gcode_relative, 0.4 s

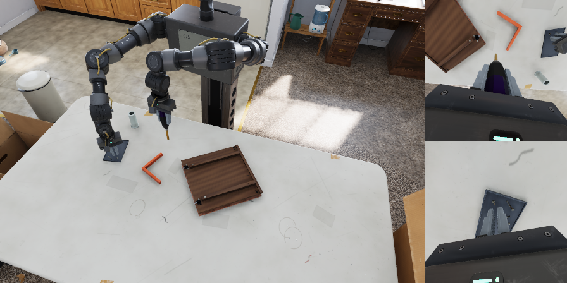R 608 -248 33, 0 0 -100, 78 -62 0, 8. L 497 22 299, 0 1 -100, 0 -100 -1, 33. Base. Camera 1174 589 1166, -58 -28 -76, -45 89 1

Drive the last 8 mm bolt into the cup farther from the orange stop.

T1 G91 G1 X0.0 Y0.0 Z0.0 A0.0 B0.0 C0.0 S9.0
T2 G91 G1 X-22.4 Y-38.2 Z0.7 A0.0 B0.0 C0.0 S0.3
